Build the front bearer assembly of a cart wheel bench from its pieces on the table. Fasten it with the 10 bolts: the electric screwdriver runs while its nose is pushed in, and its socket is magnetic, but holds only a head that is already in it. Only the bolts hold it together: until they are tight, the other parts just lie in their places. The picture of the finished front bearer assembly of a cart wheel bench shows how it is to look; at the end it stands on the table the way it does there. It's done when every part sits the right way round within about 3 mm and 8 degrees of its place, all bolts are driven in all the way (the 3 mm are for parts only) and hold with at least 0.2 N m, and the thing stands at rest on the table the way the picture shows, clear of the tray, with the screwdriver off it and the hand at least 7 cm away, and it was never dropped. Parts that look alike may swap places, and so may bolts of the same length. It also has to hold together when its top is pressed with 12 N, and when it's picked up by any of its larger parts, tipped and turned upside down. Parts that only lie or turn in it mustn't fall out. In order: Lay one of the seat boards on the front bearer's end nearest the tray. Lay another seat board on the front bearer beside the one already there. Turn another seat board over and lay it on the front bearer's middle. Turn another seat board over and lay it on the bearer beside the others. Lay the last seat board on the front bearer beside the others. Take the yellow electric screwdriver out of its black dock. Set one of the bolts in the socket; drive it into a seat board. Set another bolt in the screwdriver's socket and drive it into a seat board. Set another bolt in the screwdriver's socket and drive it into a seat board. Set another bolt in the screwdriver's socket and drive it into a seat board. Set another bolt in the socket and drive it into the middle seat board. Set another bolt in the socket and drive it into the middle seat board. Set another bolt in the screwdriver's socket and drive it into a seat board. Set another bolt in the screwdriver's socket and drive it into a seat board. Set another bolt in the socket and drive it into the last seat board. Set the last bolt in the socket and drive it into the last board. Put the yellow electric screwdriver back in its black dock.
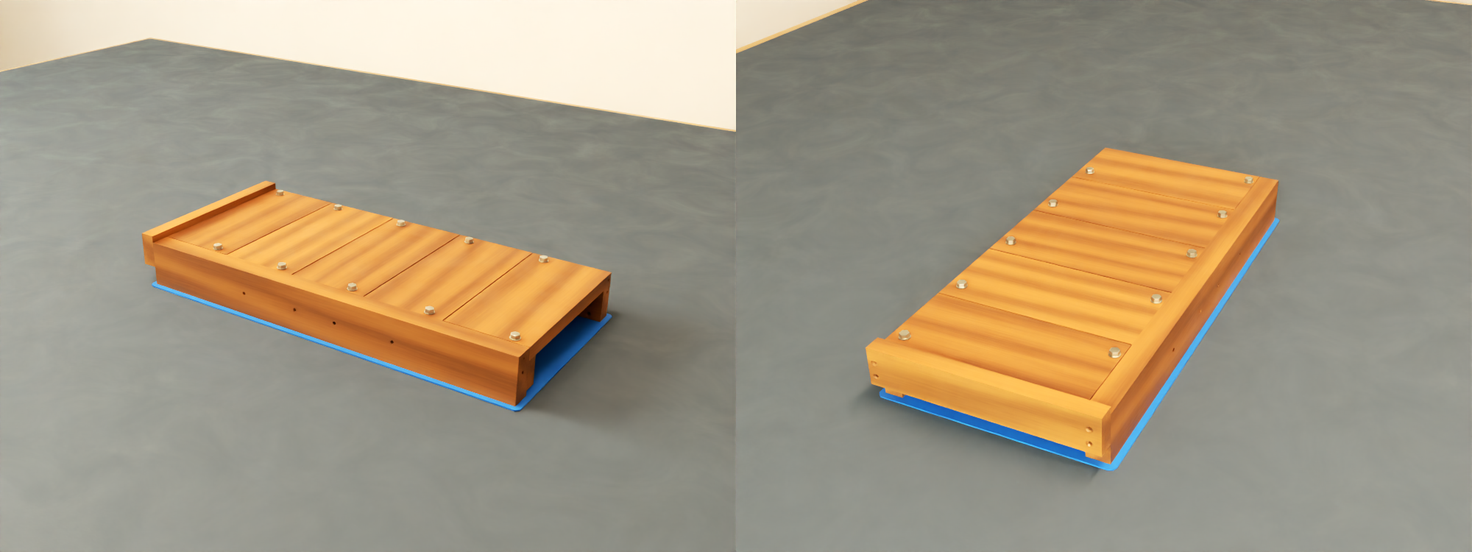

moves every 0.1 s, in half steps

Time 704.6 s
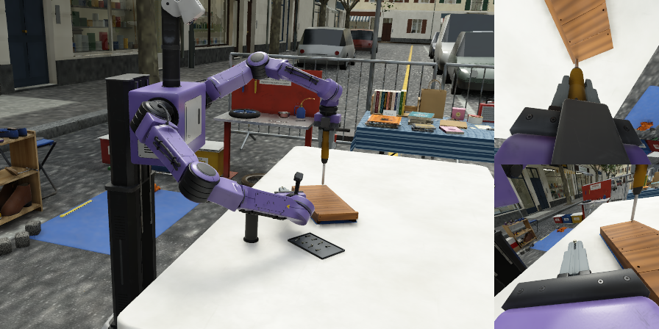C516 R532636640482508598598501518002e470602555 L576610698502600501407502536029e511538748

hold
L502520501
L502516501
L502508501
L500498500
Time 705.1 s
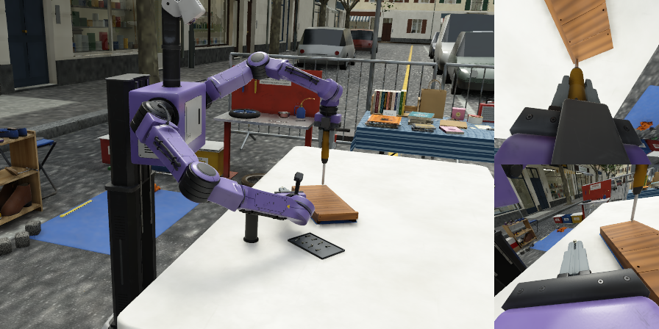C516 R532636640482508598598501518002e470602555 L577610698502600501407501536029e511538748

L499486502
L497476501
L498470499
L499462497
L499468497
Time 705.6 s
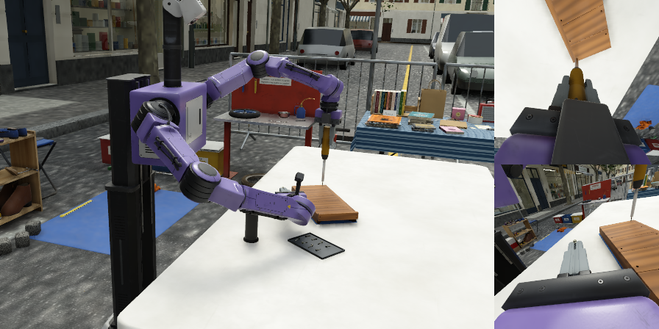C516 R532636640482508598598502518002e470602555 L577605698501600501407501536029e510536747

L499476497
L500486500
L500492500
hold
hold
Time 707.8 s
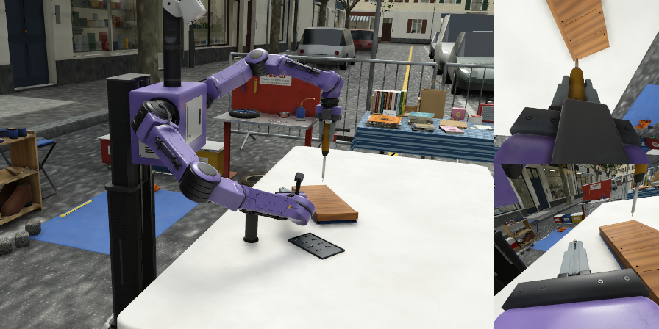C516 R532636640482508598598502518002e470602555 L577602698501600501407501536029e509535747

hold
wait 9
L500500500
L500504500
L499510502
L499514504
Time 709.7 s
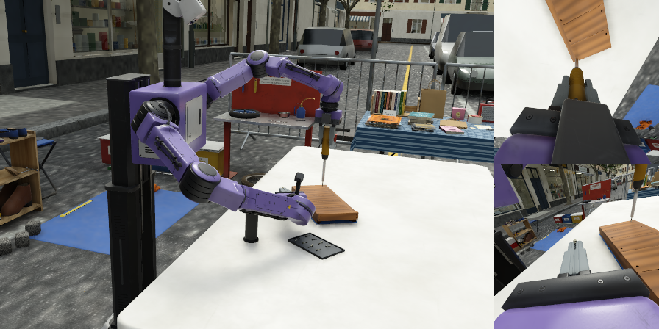C516 R532636640482508598598502518002e470602555 L577606699501600501407501536029e510536747

L499504502
L497504501
L498504499
hold
hold
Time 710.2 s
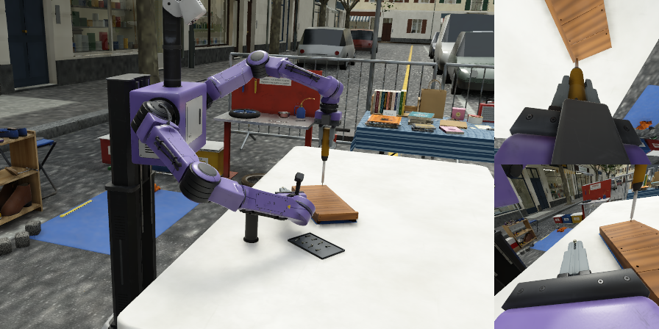C516 R532636640482508598598502518002e470602555 L577608699501600501407501536029e510537748

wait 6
L498500499
L498502499
L500508500
L500512500
L500514500
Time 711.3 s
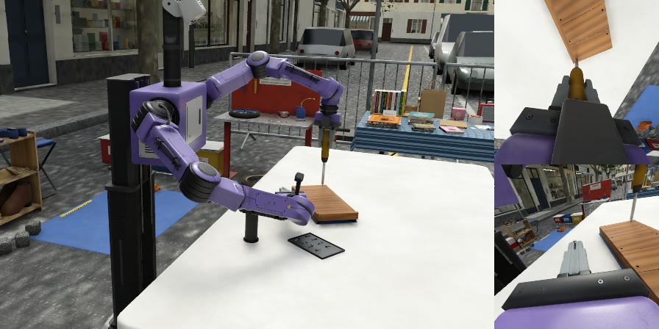C516 R532636640482508598598502518002e470602555 L577609698501600501407501536029e511537747

L498512499
L497514501e504510506
L499514502
hold
hold
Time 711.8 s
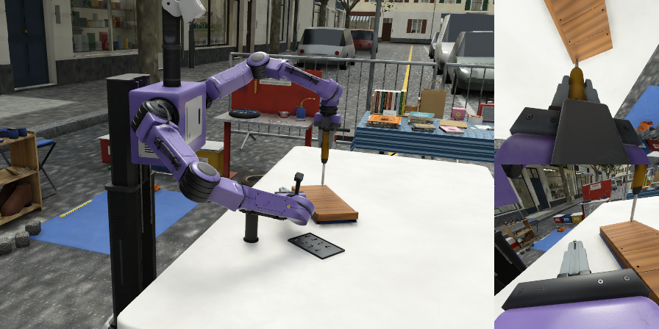C516 R532636640482508598598501518002e470602555 L576610699501600501407501536029e511538748

hold
L500510500
hold
hold
hold
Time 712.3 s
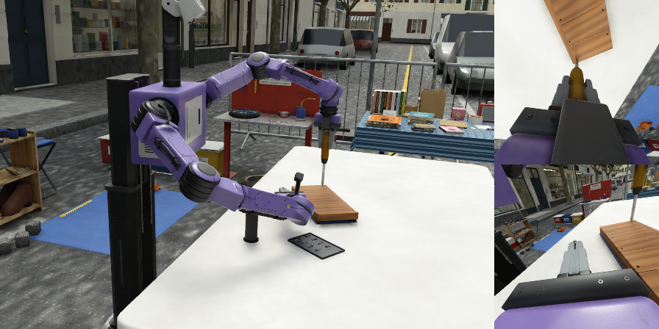C516 R532636640482508598598501518002e470602555 L576610698501600501407501536029e511538748

L500510500
hold
L500512500
hold
hold
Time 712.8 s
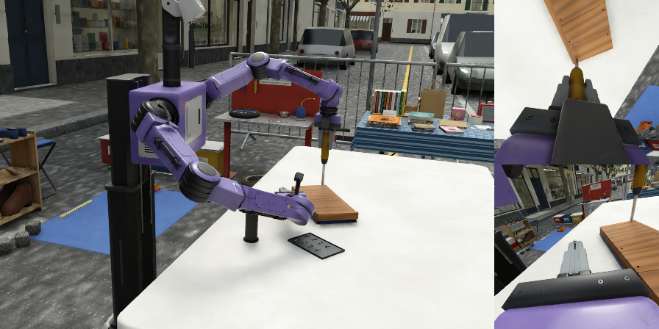C516 R532636640482508598598501518002e470602555 L576610698501600501407501536029e511538748

hold
hold
L499512502
hold
hold
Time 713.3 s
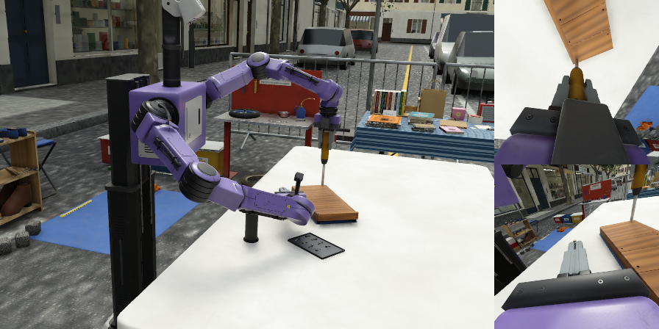C516 R532636640482508598598501518002e470602555 L576611698502600501407501536029e511538748

hold
L499510502
hold
hold
hold
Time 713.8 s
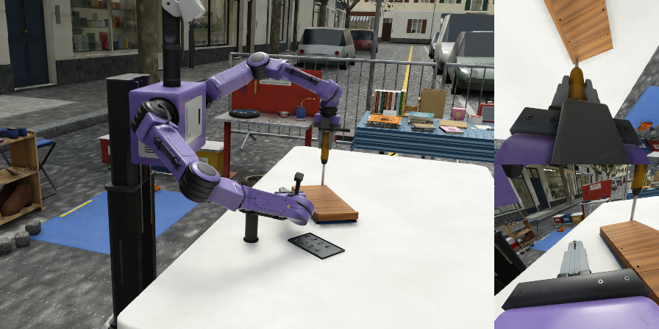C516 R532636640482508598598501518002e470602555 L576611699502600501407501536029e511539748

hold
L498512499
hold
hold
hold
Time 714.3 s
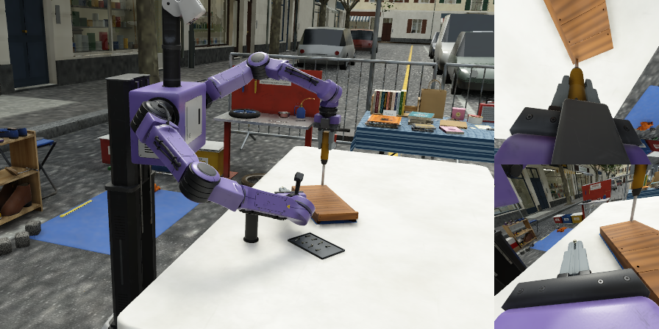C516 R532636640482508598598501518002e470602555 L576611698502600501407501536029e511538748

hold
hold
hold
hold
L499512502
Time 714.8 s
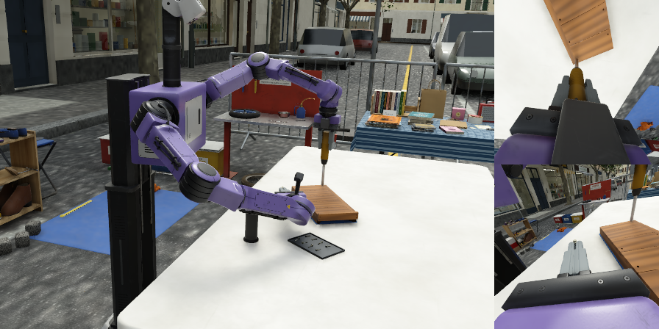C516 R532636640482508598598501518002e470602555 L576611698502600501407501536029e511538748

hold
hold
hold
L500512500
hold
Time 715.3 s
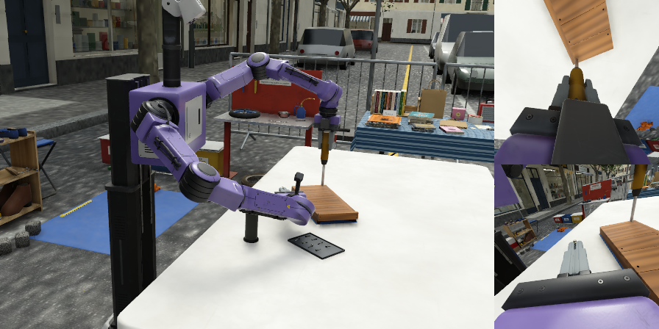C516 R532636640482508598598501518002e470602555 L576611698502600501407501536029e511539748

hold
hold
hold
hold
hold
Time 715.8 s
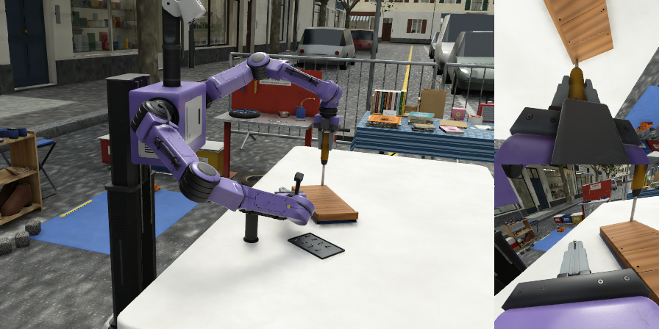C516 R532636640482508598598501518002e470602555 L576611698502600501407501536029e511539748

L499512502
hold
hold
hold
L500512500
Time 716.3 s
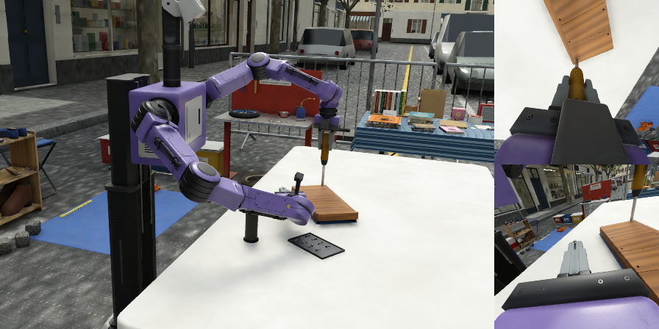C516 R532636640482508598598501518002e470602555 L576612699502600501407501536029e511539748

hold
hold
hold
hold
hold
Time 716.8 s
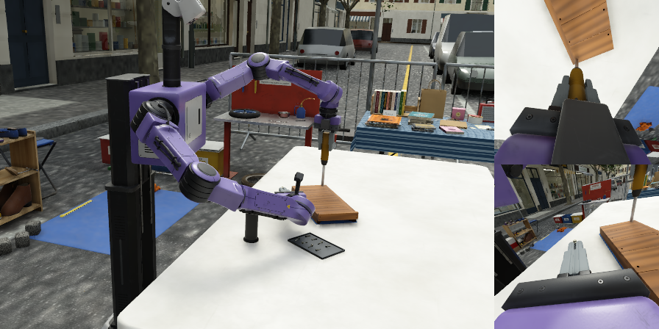C516 R532636640482508598598501518002e470602555 L576612698501600501406501535029e511539748

hold
L500510500
hold
hold
hold
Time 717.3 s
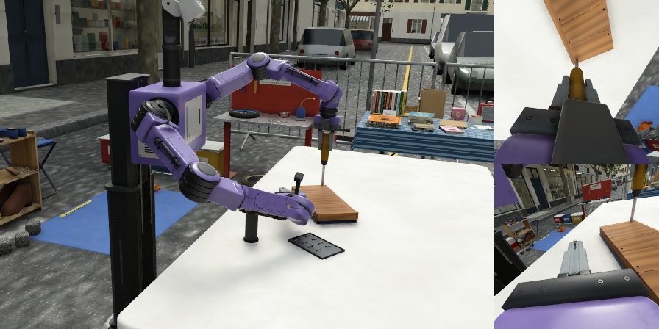C516 R532636640482508598598501518002e470602555 L576612698501600501407501536029e511539748

hold
hold
hold
hold
hold
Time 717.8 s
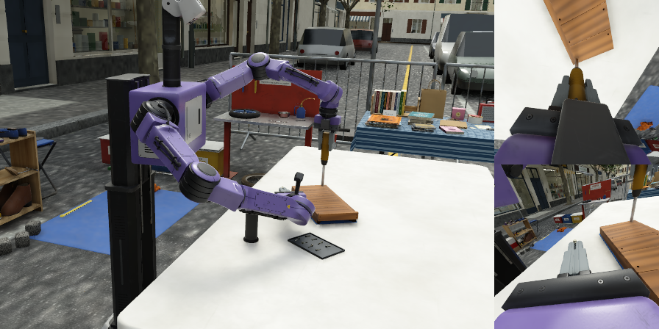C516 R532636640482508598598501518002e470602555 L576612698501600501407501536029e511539748

hold
hold
hold
hold
hold
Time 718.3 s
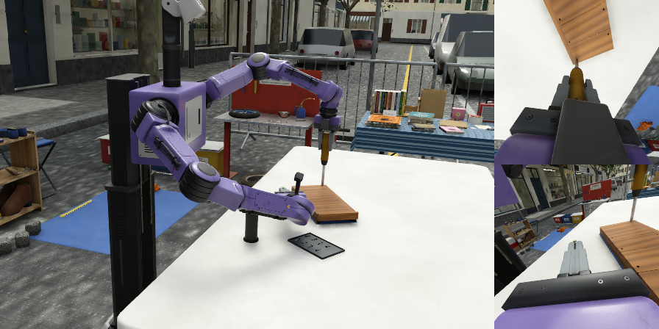C516 R532636640482508598598501518002e470602555 L576612698501600501407501536029e511539748

hold
hold
hold
L500506500
L500500500
